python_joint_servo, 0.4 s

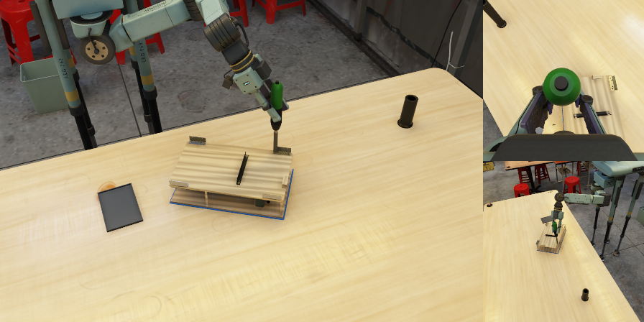R joints -76 110 81 85 102 86 117, 771 387 976, 32 45 -83, 80 -60 -2, 30. Torso joints 560. Base. Camera 1669 -11 1713, -69 23 -68, 34 94 -3
arm.servo_j([-1.327, 1.915, 1.410, 1.483, 1.773, 1.506, 2.039])
arm.gripper.move(0.030)
torso.move(0.560)
base.move(0.000, 0.000, 0.000)

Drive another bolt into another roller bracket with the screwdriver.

arm.servo_j([-1.330, 1.907, 1.414, 1.490, 1.775, 1.498, 2.034])
arm.gripper.move(0.001)
